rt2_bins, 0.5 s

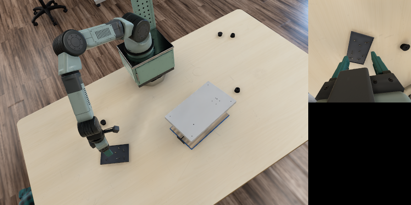R 352 -432 98, -1 0 -100, -100 1 1, 68. Camera 894 -322 1084, -53 18 -83, 49 86 -13

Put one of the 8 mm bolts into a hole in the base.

0 129 118 120 116 125 177 157
